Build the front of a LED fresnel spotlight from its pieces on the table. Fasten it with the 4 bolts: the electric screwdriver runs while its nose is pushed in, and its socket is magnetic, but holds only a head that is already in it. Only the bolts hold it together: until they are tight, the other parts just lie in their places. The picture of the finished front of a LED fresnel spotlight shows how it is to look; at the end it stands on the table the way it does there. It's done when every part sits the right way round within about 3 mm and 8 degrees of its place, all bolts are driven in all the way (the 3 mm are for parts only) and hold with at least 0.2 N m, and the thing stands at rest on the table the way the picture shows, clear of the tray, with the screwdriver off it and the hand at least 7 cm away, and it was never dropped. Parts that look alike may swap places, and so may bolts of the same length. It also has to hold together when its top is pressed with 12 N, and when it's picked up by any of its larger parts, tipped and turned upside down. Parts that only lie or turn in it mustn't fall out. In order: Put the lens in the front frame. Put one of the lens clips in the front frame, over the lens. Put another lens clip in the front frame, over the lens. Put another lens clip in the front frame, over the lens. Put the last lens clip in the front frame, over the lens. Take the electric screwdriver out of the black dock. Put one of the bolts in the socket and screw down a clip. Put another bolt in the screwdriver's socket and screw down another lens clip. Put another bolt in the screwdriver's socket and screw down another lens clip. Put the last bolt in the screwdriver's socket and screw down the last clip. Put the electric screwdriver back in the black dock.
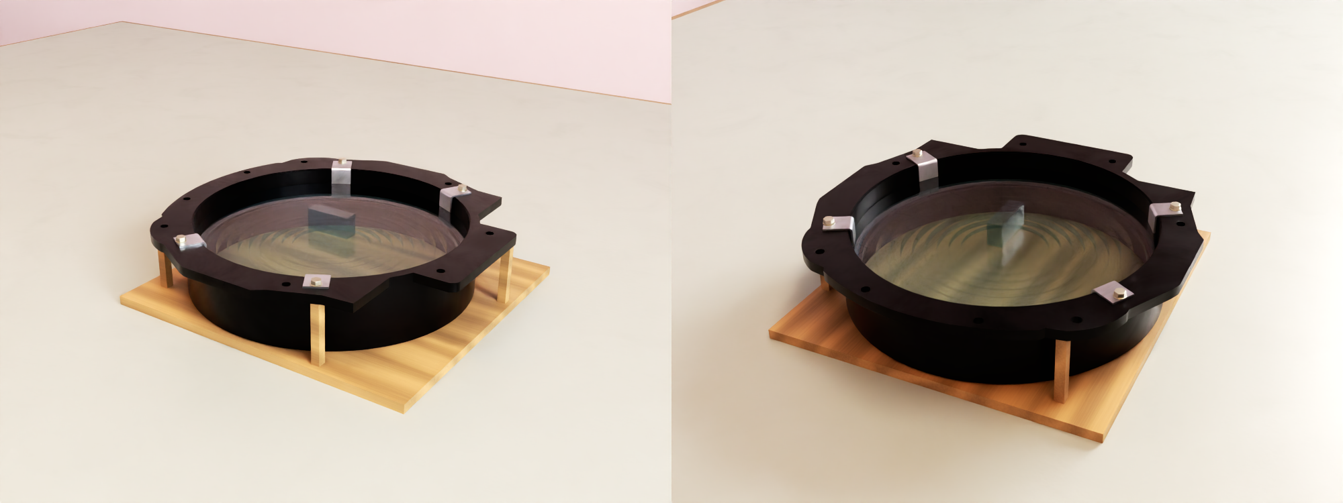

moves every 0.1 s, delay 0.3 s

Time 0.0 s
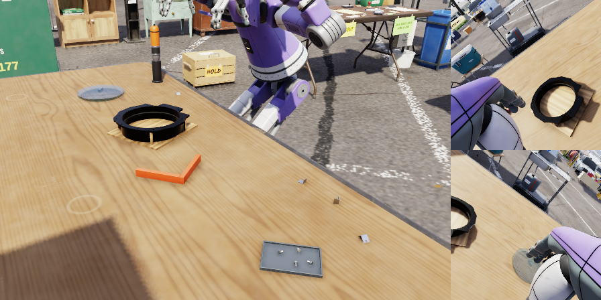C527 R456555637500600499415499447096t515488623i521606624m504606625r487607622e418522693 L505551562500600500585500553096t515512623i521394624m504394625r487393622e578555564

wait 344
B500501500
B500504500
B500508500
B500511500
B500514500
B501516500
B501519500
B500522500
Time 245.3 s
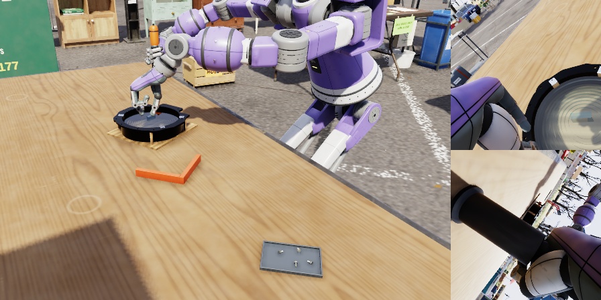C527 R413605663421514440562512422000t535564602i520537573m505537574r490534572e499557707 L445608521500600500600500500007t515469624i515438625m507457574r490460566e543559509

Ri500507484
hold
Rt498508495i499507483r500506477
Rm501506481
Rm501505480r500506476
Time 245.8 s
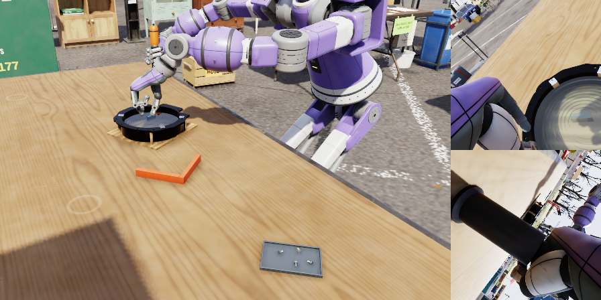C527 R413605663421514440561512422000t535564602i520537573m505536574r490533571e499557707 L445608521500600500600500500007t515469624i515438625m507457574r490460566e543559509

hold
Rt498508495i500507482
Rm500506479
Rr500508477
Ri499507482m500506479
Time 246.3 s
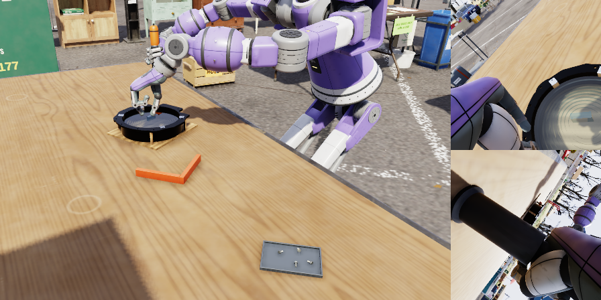C527 R413605663421513440561512422000t535565602i520536573m506536573r491531570e499557707 L445608521500600500600500500007t515469624i515438625m507457574r490460566e543559509

Rt498509494m500506478
hold
Rm501506478
Rt498509494i499507481r499508477
hold
Rm500507478
hold
Rt498510494
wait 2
R501496501t497510493
R501492501m500507479
R500487500i499507480
R500482499t498507495
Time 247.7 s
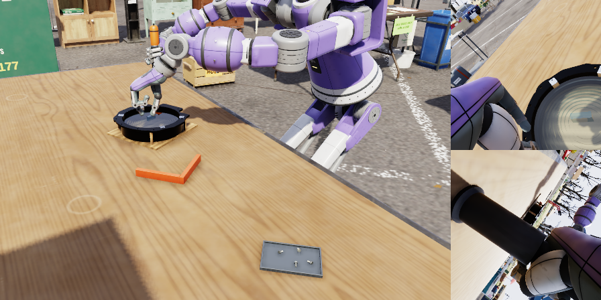C527 R413605663421514440561512422000t535565603i520536572m506534572r491531569e499557707 L445608521500600500600500500007t515469624i515438625m507457574r490460566e543559509

R500475499t499503498
R501469500500500498500r500509477
R501466500t499504497
R501465500t498506496
R501465501i499507481
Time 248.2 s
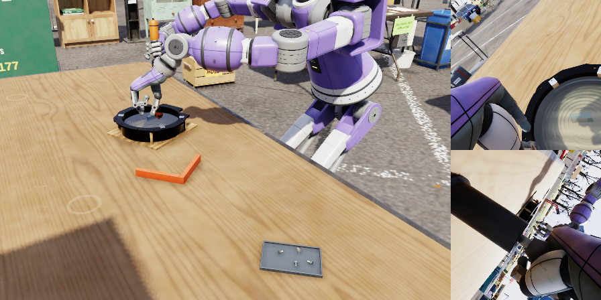C527 R413598663421513440561511422000t535564603i520536572m506534572r491530569e500554708 L445608521500600500600500500007t515469624i515438625m507457574r490460566e543559509

R502468501
R501475500t498507496
R500485500t498505498m500508480
Rt499503499
Rt499502499
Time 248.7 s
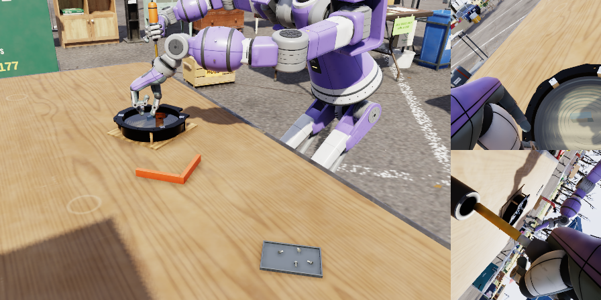C527 R414580663421514440562511422000t535563603i520535571m506533572r491530569e505546712 L445608521500600500600500500007t515469624i515438625m507457574r490460566e543559509

hold
R501499500t498504498
Rm499508481
Rr499510478
Rt497505497i498508482
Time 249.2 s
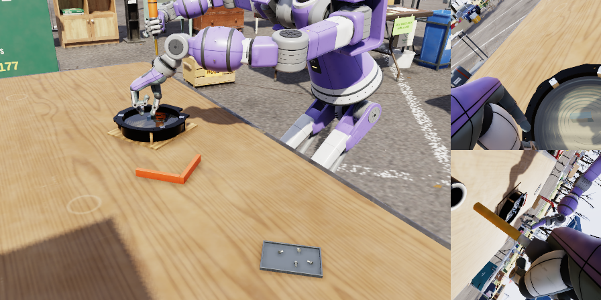C527 R414578663421514440562511422000t536562604i520535571m506533572r491529569e505546712 L445608521500600500600500500007t515469624i515438625m507457574r490460566e543559509

Rt497506496
Rm500508481
Rt497507496
Ri498509483
Rt497507496
Rt497508496
hold
Rt498509495
hold
Rt498510494
Rt497510494
Ri498509483
Rr499510479
Rt497510493
Rt497511493
Ri499509484
Rt497511493
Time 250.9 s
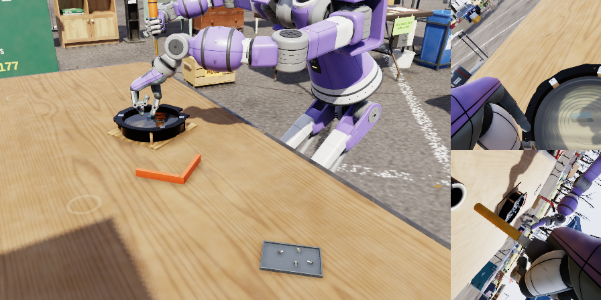C527 R414578663421514440562510422000t535564603i520535571m505534572r491529569e506546712 L445608521500600500600500500007t515469624i515438625m507457574r490460566e543559509

Rm501508481
Rt497511492
hold
hold
hold
hold
Rt497511492
Rm500508482
hold
Rt497511493
hold
hold
Rt498512492
hold
hold
hold
Rm500508481
hold
hold
hold
hold
Rt498511492r499510480
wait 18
Rt498510493 B501502500
B503506500
B505511500
B507515500
B510520500
B512525500
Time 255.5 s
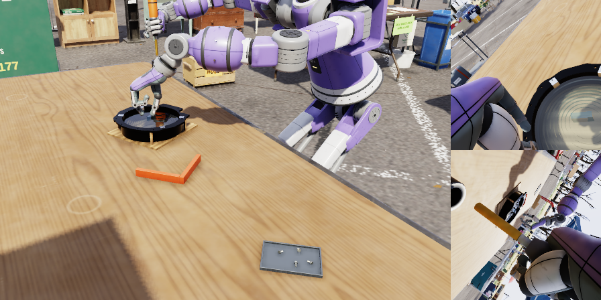C527 R414578663421514440562510422000t536565601i520535572m505534572r491529569e506546711 L445608520500600499600500500007t515469624i515438625m507457574r490460566e543559508

B514528500
B515531500
B516534500
Rm500507480 B517536500
B519538500
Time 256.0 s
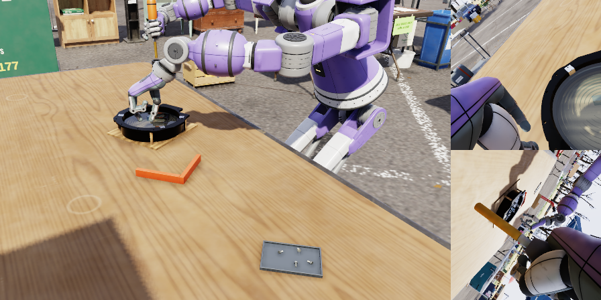C527 R415578650421514440562510422000t536565601i520535572m505534572r491529569e507546699 L446608508500600499600500500007t515469624i515438625m507457574r490460566e545559496

B519539500
Rt498509494 B519540500
B519539500
B518537500
B518536500
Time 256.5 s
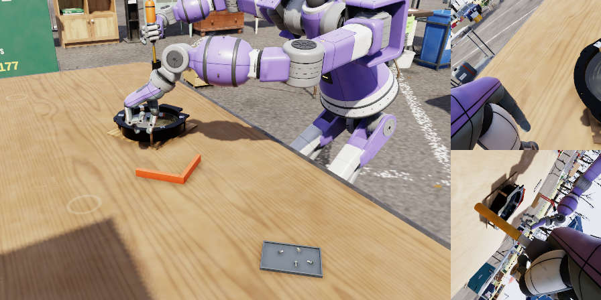C527 R417578629421514440562510422000t536565601i520535572m505534572r491529569e509546678 L449608487500600500600500500007t515469624i515438625m507457574r490460566e547559475

B516533500
B515532500
Rt497509495 B513528500
B512524500
B510520500
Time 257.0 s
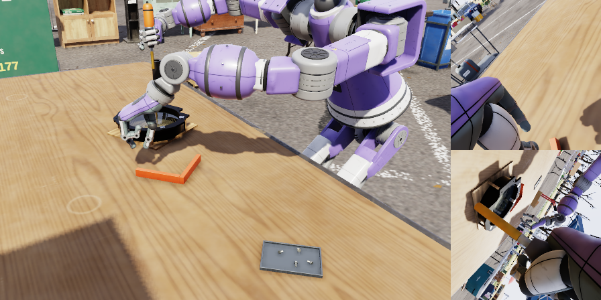C527 R419578608421514440562510422000t536565601i520535572m505534572r491529569e511546656 L451608465500600500600500500007t515469624i515438625m507457574r490460566e549559454

B508516500
B505511500
B503505500
hold
hold
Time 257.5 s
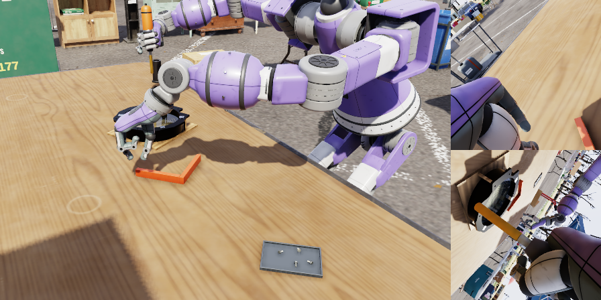C527 R421578594421514440562511422000t536565602i520535572m505534572r491529569e513546643 L452608452500600500600500500007t515469624i515438625m507457574r490460566e550559440

hold
hold
Ri498508484
hold
hold
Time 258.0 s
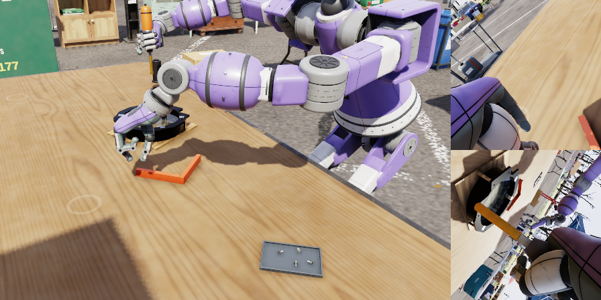C527 R421578593421514440562510422000t536565602i520535572m505534572r491529569e513546642 L452608451500600500600500500007t515469624i515438625m507457574r490460566e550559439

Rt498509494
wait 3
Lt500501501i500498501
Lt500510502i499487502
Lt500525502i499472501
Lt500535499i499468499
Lt501532497i501471497
Lt500520497
Lt500509498i501493498
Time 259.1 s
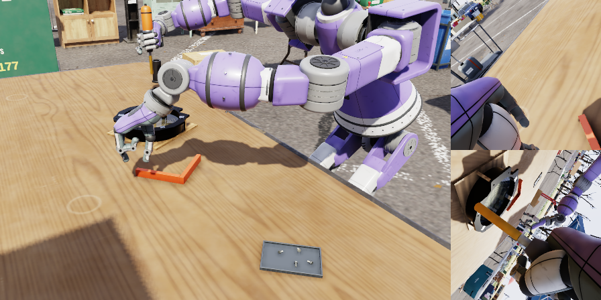C527 R421578593421514440562510422000t536565602i520535572m505534572r491529569e513546642 L452608451500600500600500500025t515480626i514423627m506457574r490460566e550559439

hold
hold
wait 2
L503500498t500495501i500506501
L508501495t500489501i500511501
L518502488t500486501i500512500
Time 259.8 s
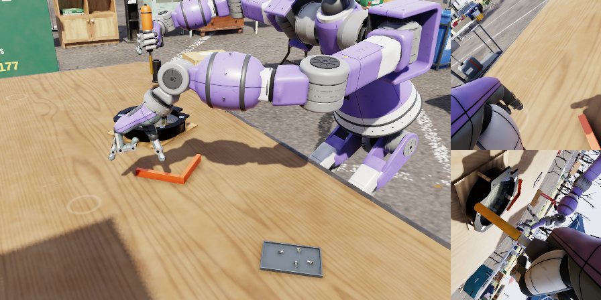C527 R421578593421514440562510422000t536565602i520535572m505534572r491529569e513546642 L452608451500600500600500500071t515512623i515396624m506457574r490460566e550559439

L529503480t500488498
L538504474t500489492i500508490
L545505470500499500500t500487484i500512483
L547505469t501490485i501510484e546500472
L547505468t501491490i501509491
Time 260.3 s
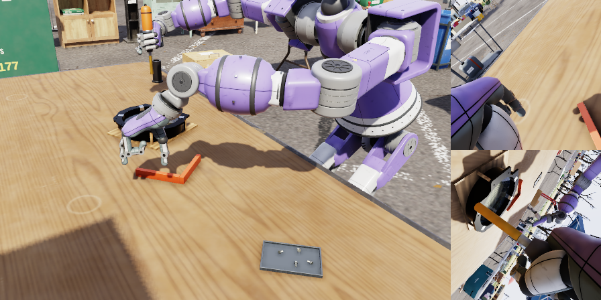C527 R421578593421514440562510422000t536565602i520535572m505534572r491529569e513546642 L459609446500600499600500500050t515497624i515410625m506457574r490460566e557560433

L547506468t501490496i501510498
L547507468t501489499i501512500
L547508467501499499500t501490500i501512501
L546508467i501511500e545496491
L546507467i501505500
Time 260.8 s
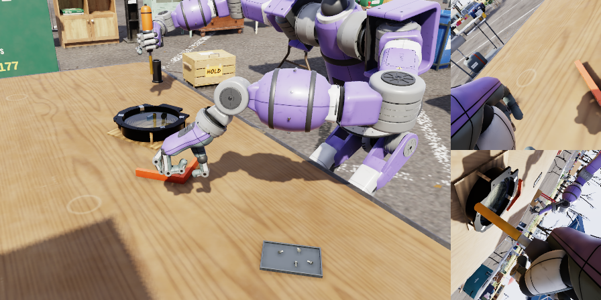C527 R421578593421514440562510422000t536565602i520535572m505534572r491529569e513546642 L483612431499600499600501501023t517480607i517428607m506457574r490460566e582561420

Rt498510493 L546505468t500495500i500503500
Rr500510480 L548505468i500501500
L548504468500499500500t500500498i501506497m500500499r500500499
L546505468t501494495i502511494m500500497r500500497
Rt498509494 L545507468t502489493i503514492m500500497
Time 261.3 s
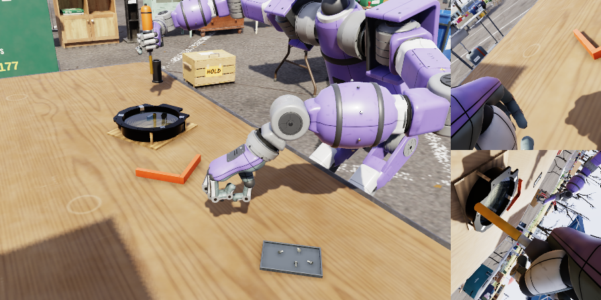C527 R421578593421514440562510422000t536565602i520535572m505534572r491529569e513546642 L508615414500600500600500502005t518469607i518441608m506457574r490460566e606560416

L543512470t501490496i501508496m500500497r500500497
Rr499510480 L537519475t499502504i498492505m500500502r500500502
L527522481t499502503
L517520488i499493503r500500503
L508513495t500501501m500500502
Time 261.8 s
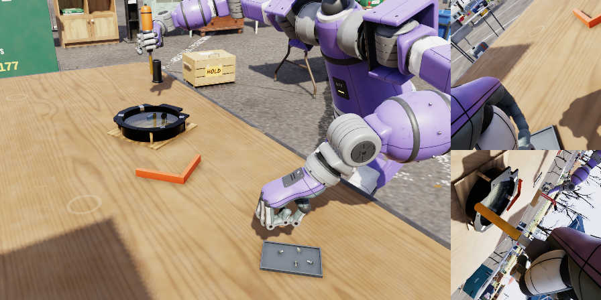C527 R421578593421514440562510422000t536565602i520535572m505534572r492529569e513546642 L532619399500600499600500503000t518462603i520450604m507457571r490460563e626557419

L503506498
hold
hold
hold
hold
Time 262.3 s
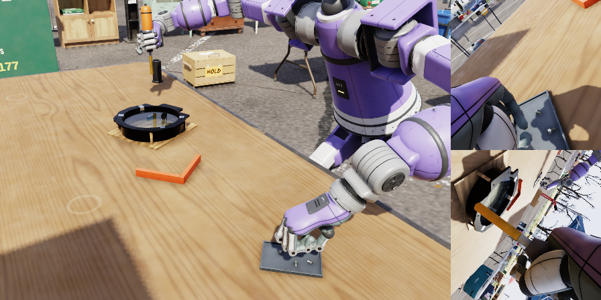C527 R421578593421514440562510422000t536565602i520535572m505534572r491529569e513546642 L540627393500600500600500503000t517464606i519442608m507457574r490460566e630557420

Rt497509495
hold
hold
hold
hold
hold
hold
Rr498510481
hold
Rt498510493
hold
Rr499510480
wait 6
Rm501507480
Rr500510480
hold
hold
hold
Rr499510480
hold
Rm500507480 L500500501
L501501503500499500500
L501503507
L502506512
L502509516500499500500
Ri499508484 L501509512
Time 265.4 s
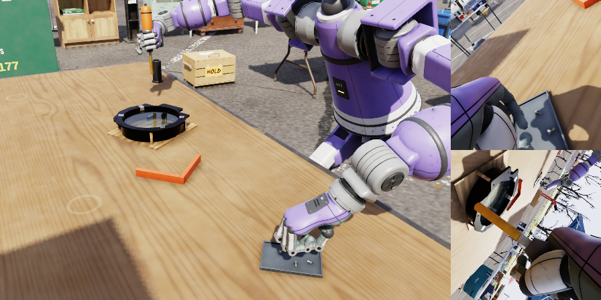C527 R421578593421514440562510422000t536565602i520535572m506534572r491530569e513545642 L540627394500600500600500503000t518464607i519442608m507457575r490460566e630557420

L500508507
L499506503
L500505501
L500503500
Rt497509494
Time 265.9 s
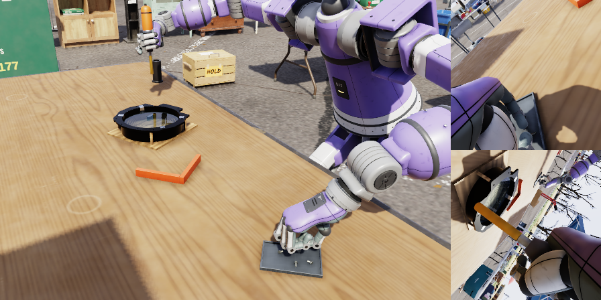C527 R421578593421514440562510422000t536565602i520535572m506534572r491530569e513545642 L541631399500600499600500505000t518464607i519442608m507457575r490460566e631558420

L499500500
L498500500
Rm500507480 L498500500
L497500500
L497500500
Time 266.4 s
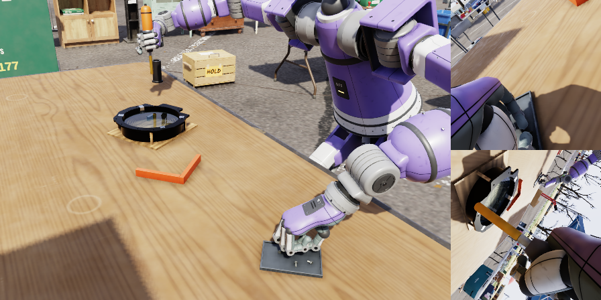C527 R421578593421514440562510422000t536565602i520535572m506534572r491529569e513545642 L540632400500600500600500505000t518464607i519442608m507457575r490460566e631558420

L497500500
hold
Ri498508484r498510479 L500499500
L501496500
L501493499
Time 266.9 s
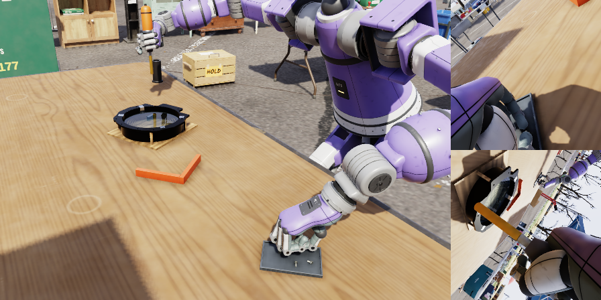C527 R421578593421514440562510422000t536565602i520535572m506534572r491529569e513545642 L539632400500600500600500505000t518464607i519442608m507457575r490460566e629559420

L501492497500503500500
L501493495500506500500
L500493494500509500500
Rr499510479 L500494493500511500500e493498498
L500494494500510500500
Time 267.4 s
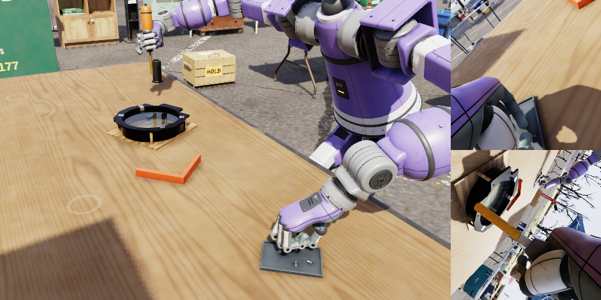C527 R421578593421514440562510422000t536565602i520535572m505534572r491529569e513545642 L539630399500600499600500503000t518464607i519442608m507457575r490460566e630558420

L500496495500507500500
hold
Rt498509495
hold
Rr500510479 L500500500
